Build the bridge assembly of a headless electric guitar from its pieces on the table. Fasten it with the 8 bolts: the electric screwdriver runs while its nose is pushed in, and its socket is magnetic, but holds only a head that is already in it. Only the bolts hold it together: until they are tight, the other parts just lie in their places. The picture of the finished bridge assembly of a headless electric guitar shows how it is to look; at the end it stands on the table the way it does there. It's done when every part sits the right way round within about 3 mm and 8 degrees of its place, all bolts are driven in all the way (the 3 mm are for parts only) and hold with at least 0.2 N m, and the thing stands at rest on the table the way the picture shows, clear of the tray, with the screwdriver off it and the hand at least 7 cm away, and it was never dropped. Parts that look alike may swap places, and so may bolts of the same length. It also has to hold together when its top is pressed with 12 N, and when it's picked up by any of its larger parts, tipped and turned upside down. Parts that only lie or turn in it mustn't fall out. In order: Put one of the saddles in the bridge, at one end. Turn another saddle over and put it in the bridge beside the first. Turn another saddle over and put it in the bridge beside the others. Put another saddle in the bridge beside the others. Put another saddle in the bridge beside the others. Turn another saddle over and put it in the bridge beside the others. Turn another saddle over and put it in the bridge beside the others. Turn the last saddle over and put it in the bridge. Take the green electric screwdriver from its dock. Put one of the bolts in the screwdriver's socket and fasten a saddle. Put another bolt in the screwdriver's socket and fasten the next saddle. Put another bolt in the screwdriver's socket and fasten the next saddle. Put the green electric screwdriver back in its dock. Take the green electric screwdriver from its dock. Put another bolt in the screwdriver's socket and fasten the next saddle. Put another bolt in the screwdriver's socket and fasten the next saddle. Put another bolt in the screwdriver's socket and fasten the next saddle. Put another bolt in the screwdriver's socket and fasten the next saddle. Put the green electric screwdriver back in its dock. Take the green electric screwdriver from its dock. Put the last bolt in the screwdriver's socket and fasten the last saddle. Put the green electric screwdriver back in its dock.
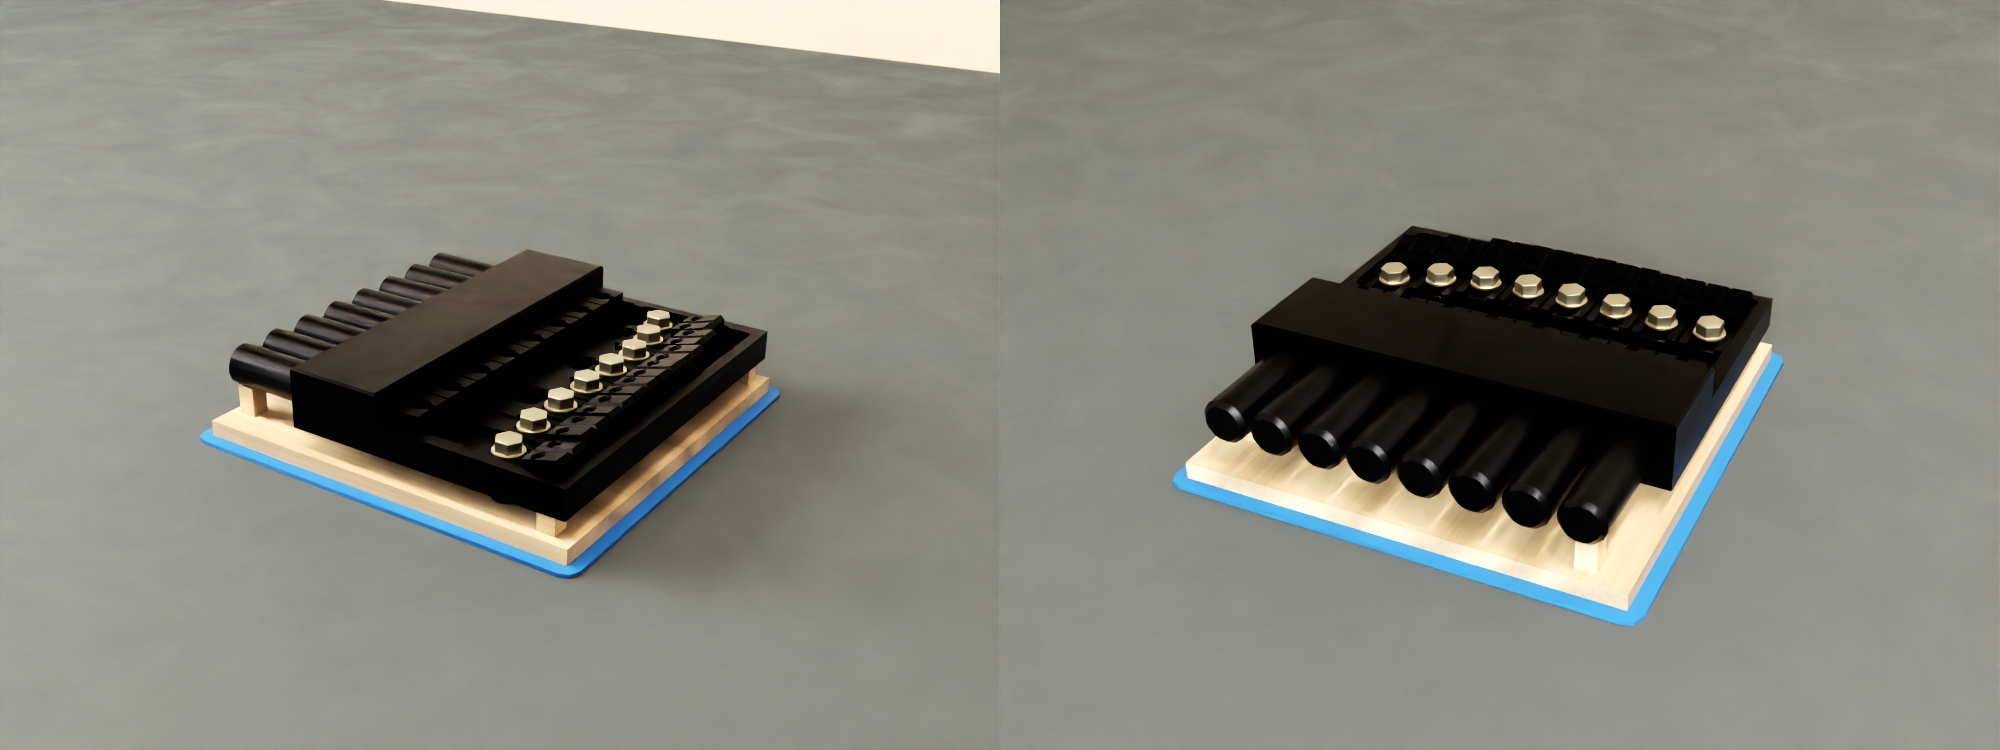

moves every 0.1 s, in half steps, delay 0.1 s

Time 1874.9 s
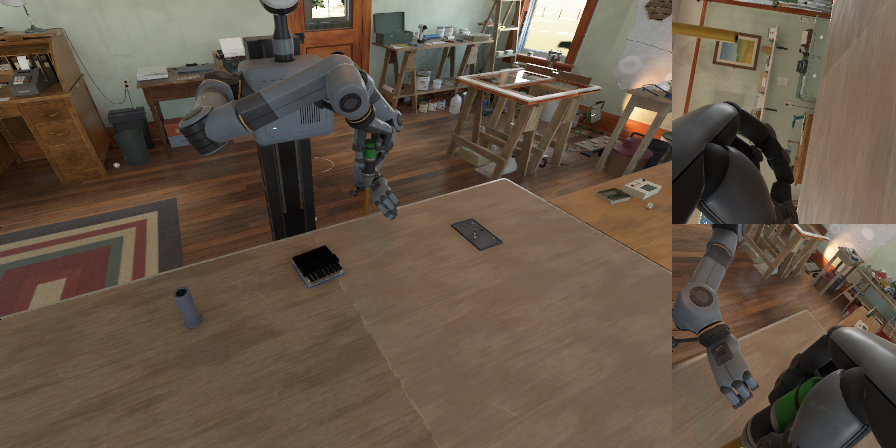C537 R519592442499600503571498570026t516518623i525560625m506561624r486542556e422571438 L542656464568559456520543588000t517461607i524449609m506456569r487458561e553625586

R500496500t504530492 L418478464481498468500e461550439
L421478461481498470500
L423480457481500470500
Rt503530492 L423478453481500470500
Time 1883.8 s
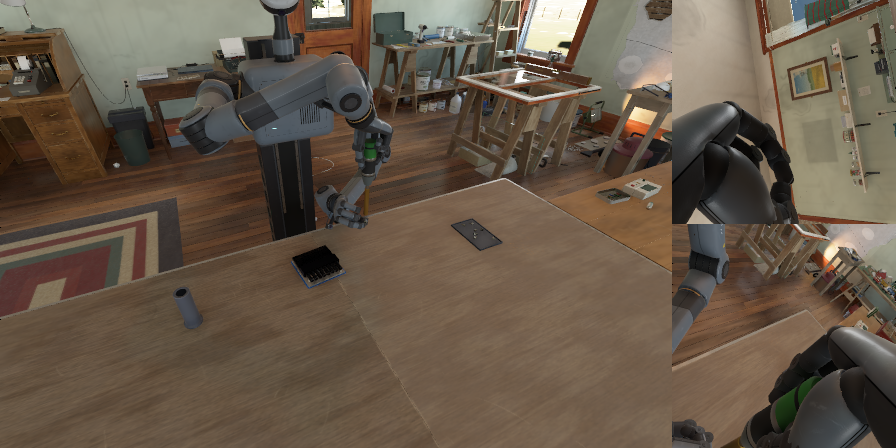C537 R519592441499600503572499570026t517518623i525560625m506561624r486542556e422571438 L518645439585507448541553574000t517461607i524449609m506456569r487458561e539641555

hold
hold
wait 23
Lt501498500
hold
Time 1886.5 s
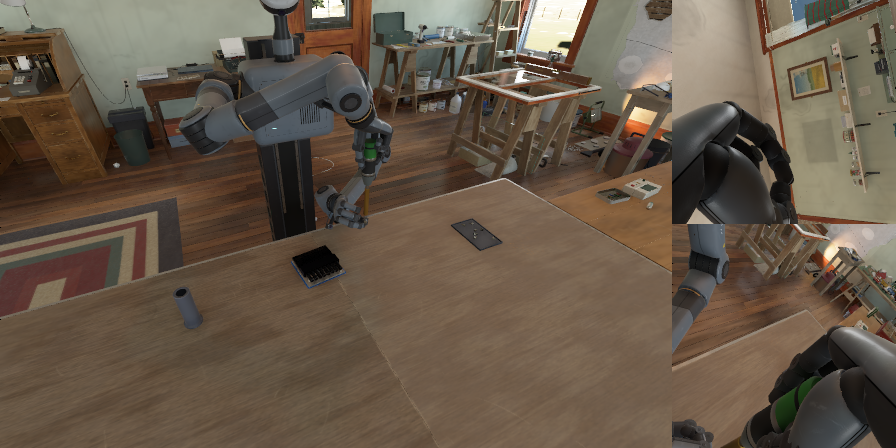C537 R519592441499600503572499570026t517518623i525560625m506561624r486542556e422571438 L518645439585507448541553574000t517461607i524449609m506456569r487458561e539641555

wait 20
Li500505497
hold
hold
Lt501498499
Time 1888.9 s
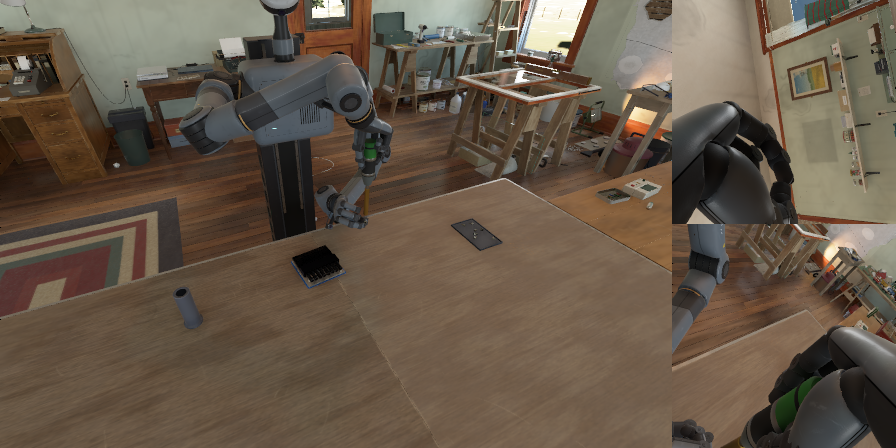C537 R519592441499600503572499570026t517518623i525560625m506561624r486542556e422571438 L518645439585507448541553574000t517461607i524449609m506456569r487458561e539641555

hold
hold
hold
hold
Rt502529493
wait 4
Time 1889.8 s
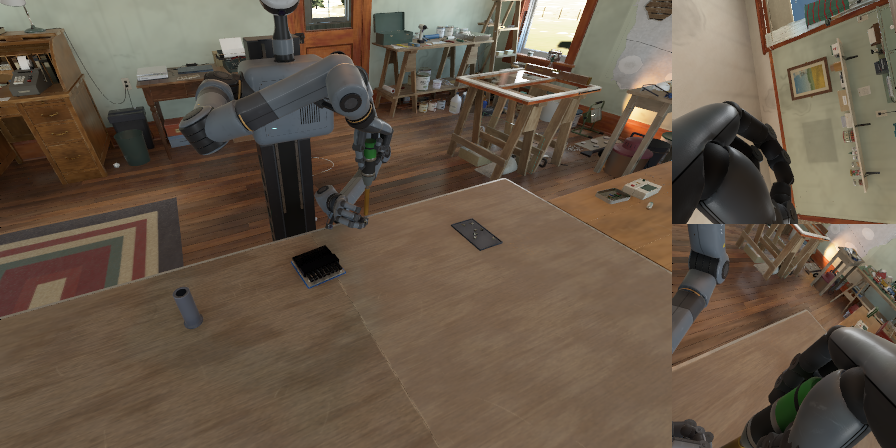C537 R519592441499600503572499570026t516518624i525560625m506561624r486542556e422571438 L518645439585507448541553574000t517461607i524449609m506456569r487458561e539641555

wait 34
Rt503530492
hold
hold
hold
hold
hold
hold
hold
hold
hold
hold
hold
hold
hold
hold
hold
hold
hold
hold
hold
hold
hold
hold
hold
Lt502498499
hold
hold
hold
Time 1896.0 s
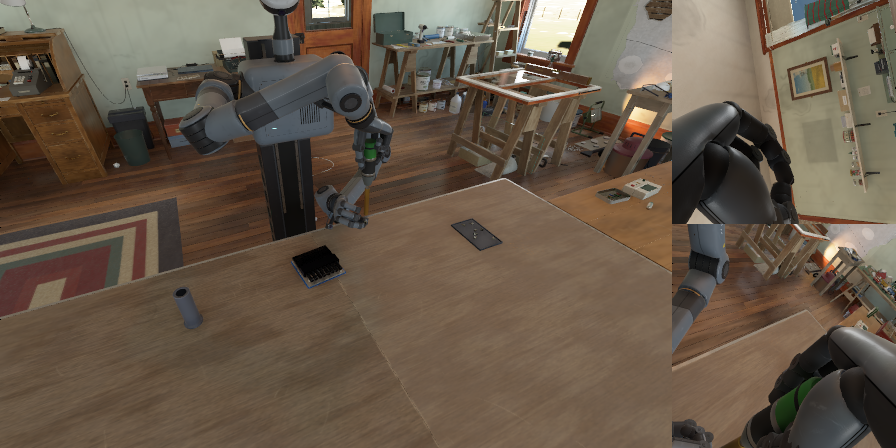C537 R519592441499600503572499570026t517518624i525560625m506561624r486542556e422571438 L518645439585507448541553574000t517461607i524449609m506456569r487458561e539641555

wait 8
Lt501497499
hold
hold
hold
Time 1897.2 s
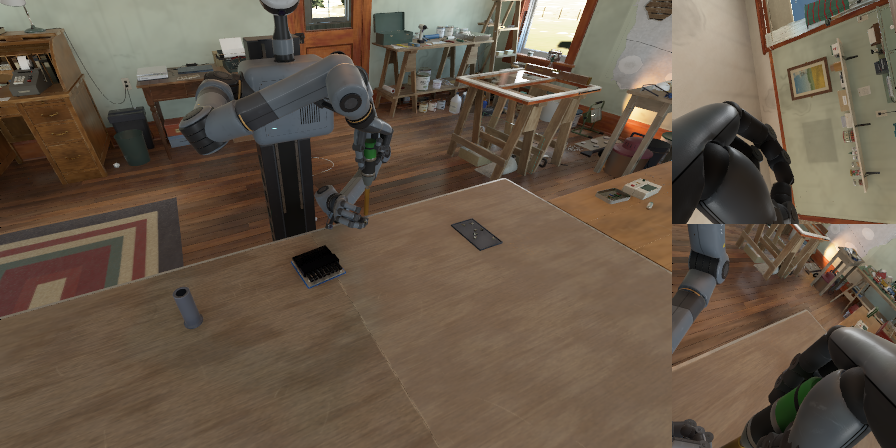C537 R519592441499600503572499570026t517518624i525560625m506561624r486542556e422571438 L518645439585507448541553574000t517461607i524449609m506456569r487458561e539641555

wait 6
Rt504530492
hold
hold
hold
Rt502529492
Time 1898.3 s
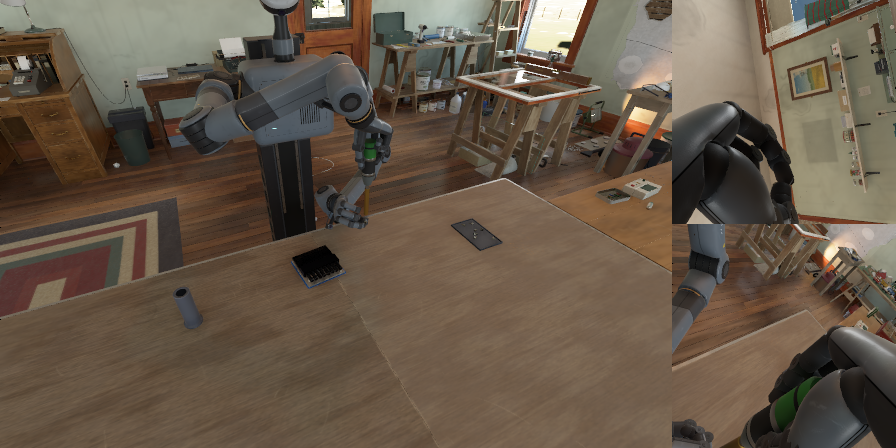C537 R519592441499600503572499570026t518518624i525560625m506561624r486542556e422571438 L518645439585507448541553574000t517461607i524449609m506456569r487458561e539641555

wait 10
Ri500487495
Rt501529492
hold
hold
hold
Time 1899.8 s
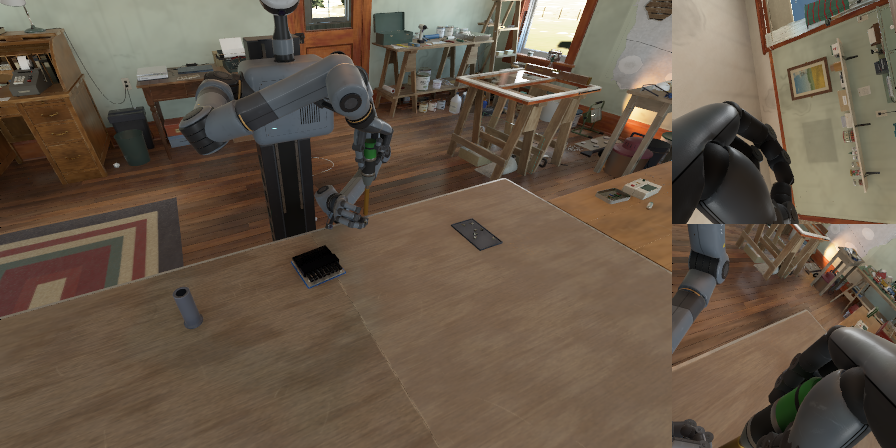C537 R519592441499600503572499570026t516518623i525560625m506561624r486542556e422571438 L518645439585507448541553574000t517461607i524449609m506456569r487458561e539641555

Ri500488496
Rt503529493i500488496
Ri500488496
Ri500488496
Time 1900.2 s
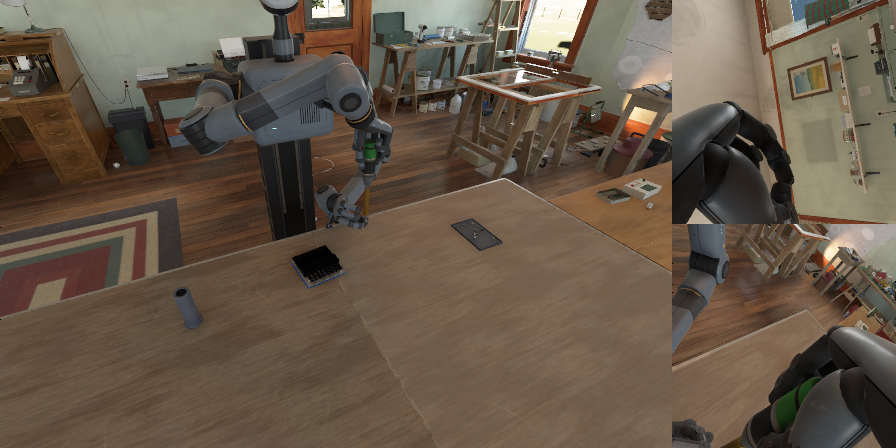C537 R519592441499600503572499570026t516518624i525560625m506561624r486542556e422571438 L518645439585507448541553574000t517461607i524449609m506456569r487458561e539641555

hold
hold
hold
hold
hold
Rt503530492
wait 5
Rt504530492
hold
hold
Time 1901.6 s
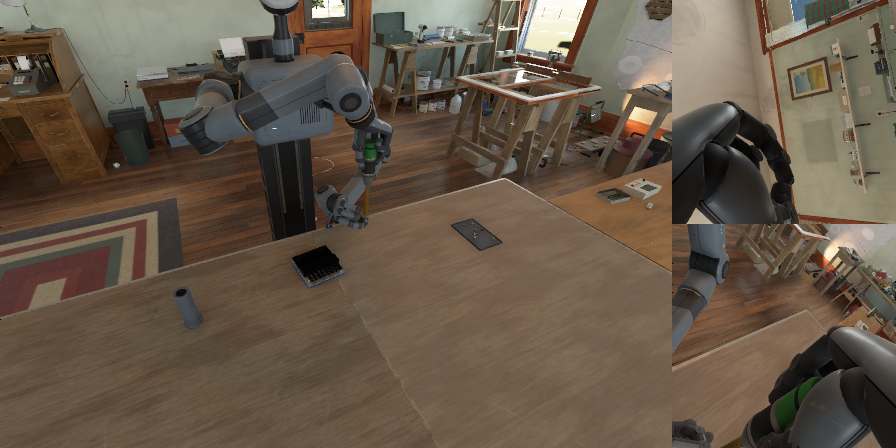C537 R519592441499600503572499570026t517518624i525560625m506561624r486542556e422571438 L518645439585507448541553574000t517461607i524449609m506456569r487458561e539641555

hold
hold
hold
hold
Rt502529492
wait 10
Ri500487495
Ri500487495
Ri500487495
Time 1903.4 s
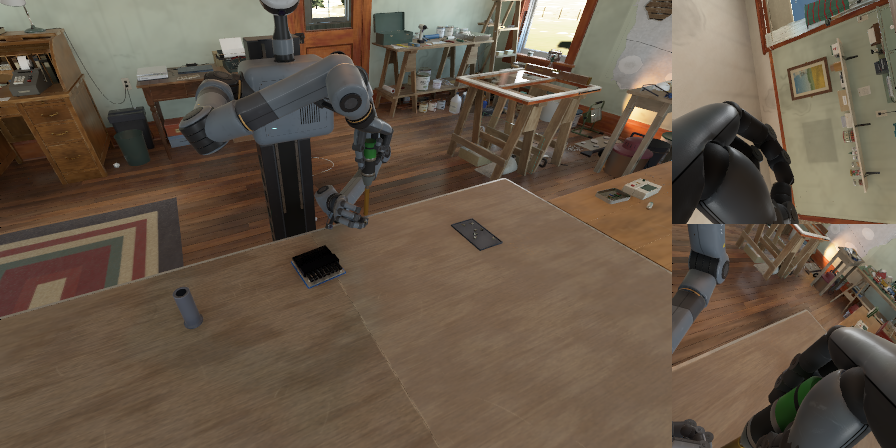C537 R519592441499600503572499570026t517518624i525560625m506561624r486542556e422571438 L518645439585507448541553574000t517461607i524449609m506456569r487458561e539641555

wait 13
Ri500488496
Ri500488496
Ri500488496
hold
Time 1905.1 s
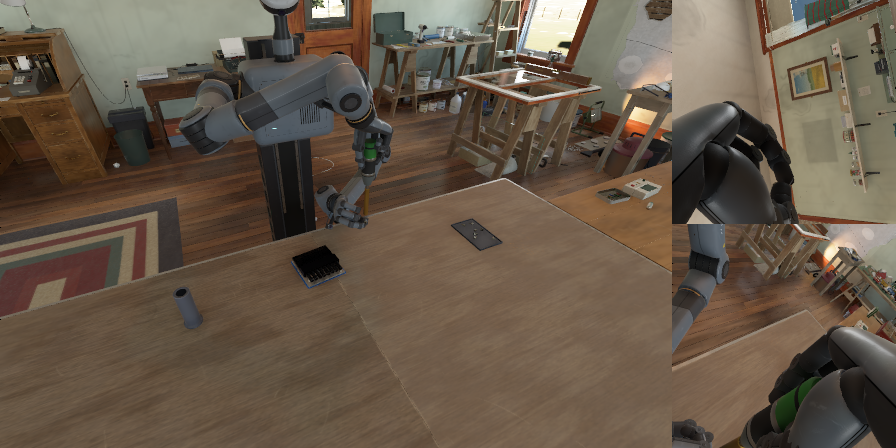C537 R519592441499600503572499570026t517518623i525560625m506561624r486542556e422571438 L518645439585507448541553574000t517461607i524449609m506456569r487458561e539641555

hold
hold
hold
hold
hold
Rt502529492
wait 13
Ri500487495
hold
hold
Ri500488496
Ri500488496
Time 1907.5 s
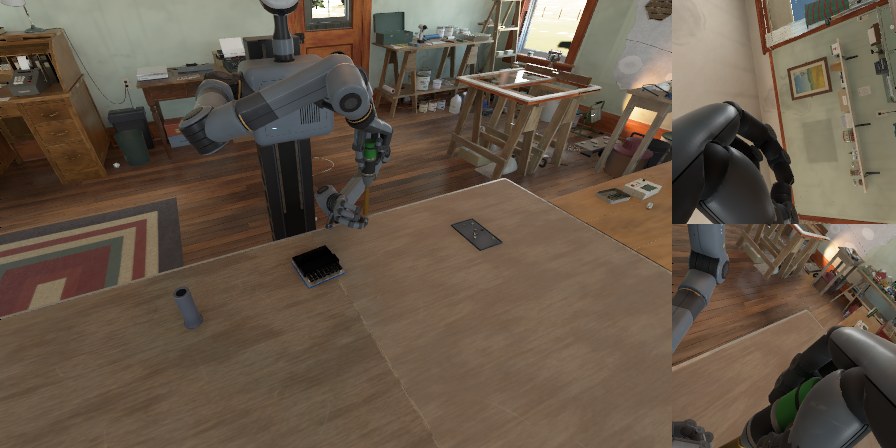C537 R519592441499600503572499570026t517518623i525560625m506561624r486542556e422571438 L518645439585507448541553574000t517461607i524449609m506456569r487458561e539641555

Ri500488496
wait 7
Rt502529493
hold
hold
hold
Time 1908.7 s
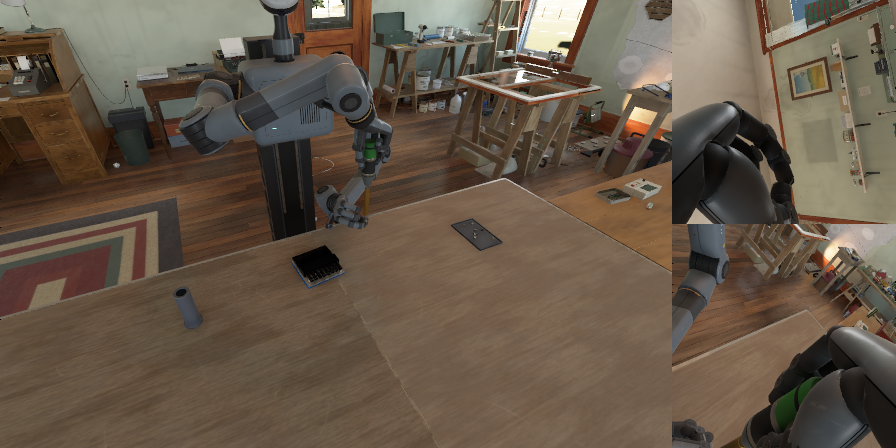C537 R519592441499600503572499570026t517518624i525560625m506561624r486542556e422571438 L518645439585507448541553574000t517461607i524449609m506456569r487458561e539641555

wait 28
Rt503530492
Ri500488496
hold
hold
hold
hold
hold
Lt500498500
L502492501
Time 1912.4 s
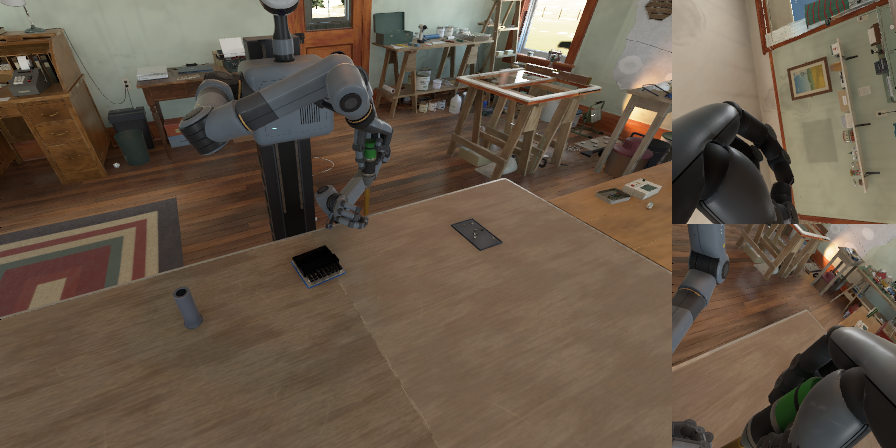C537 R519592441499600503572499570026t516518624i525560625m506561624r486542556e422571438 L518645439585507448541553574000t517461607i524449609m506456569r487458561e539641555

L502482501
L502476501
L499476502
L499482502
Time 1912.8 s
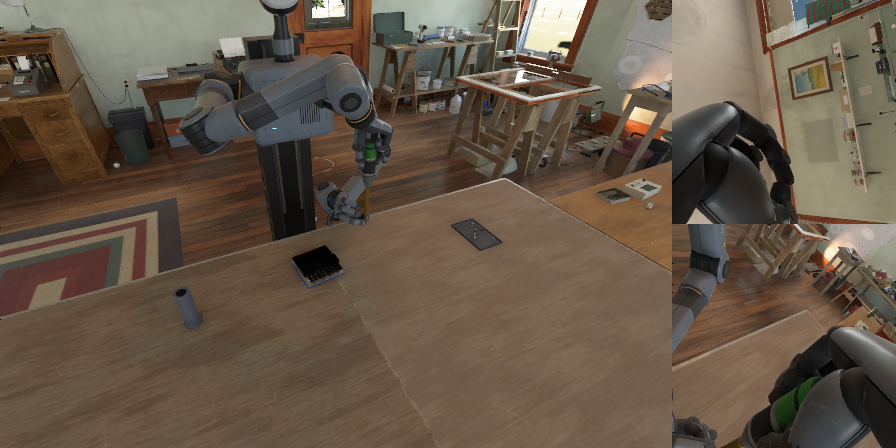C537 R519592441499600503572499570026t516518624i525560625m506561624r486542556e422571438 L519641439585507448541553574000t517461607i524449609m506456569r487458561e539641555

L497484501
L499490502
L499494502
L500496500
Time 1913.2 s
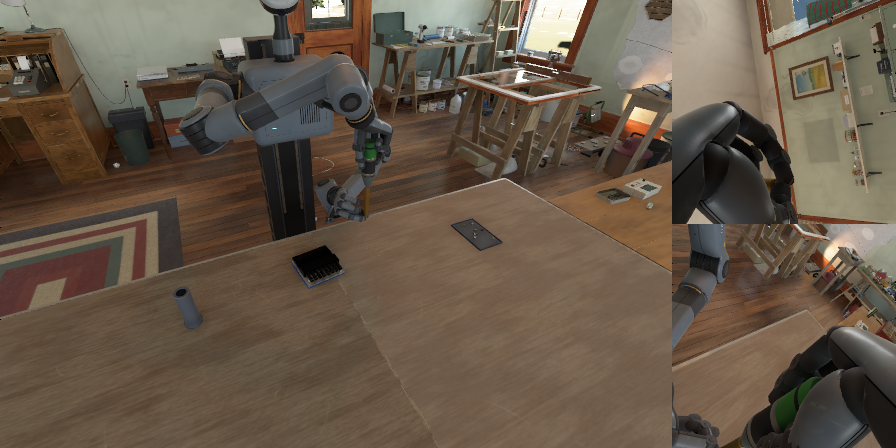C537 R519592441499600503572498570026t516518624i525560625m506561624r486542556e422571438 L519638440585508448541552575000t517461607i524449609m506456569r487458561e539641556

hold
Lt501498499
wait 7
R499498502500508500500
R500500500500522500500
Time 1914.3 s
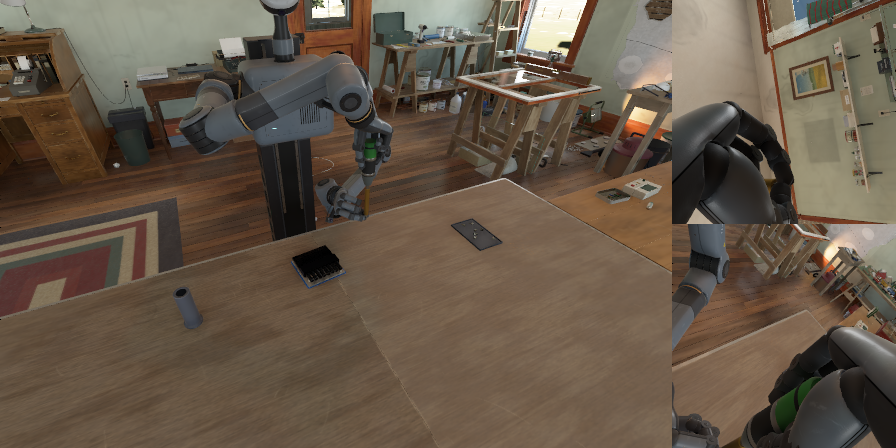C537 R519592441499600503572499570026t516518624i525560625m506561624r486542556e422571438 L519638439585507448541553574000t517462607i524450609m506456569r487458561e539641555

R500498500498532499500
R500498500498534499500
R502500505497534501500
R506500511494534504500
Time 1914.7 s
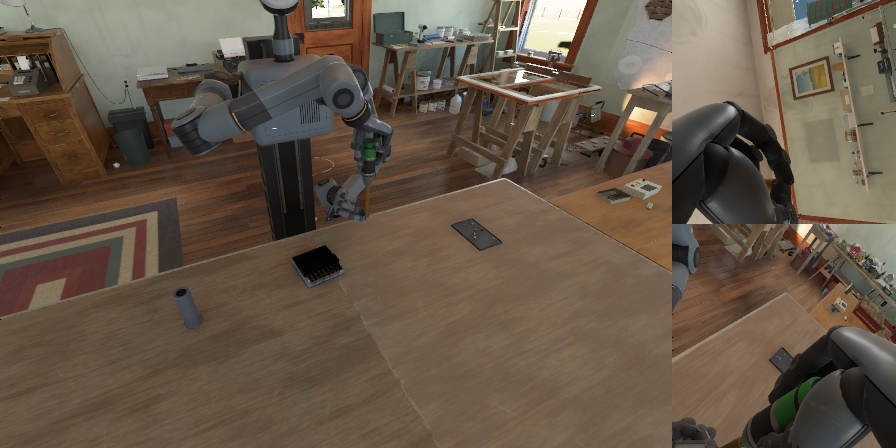C537 R520592441500600502584499554026t516518624i525560625m506561624r486542556e417571437 L519638439585507448541553574000t517462607i524450609m506456569r487458561e539640555

R502498514490532502500
R494498513490532493500
R487498505494534489500
R480498496503534488500t504530492
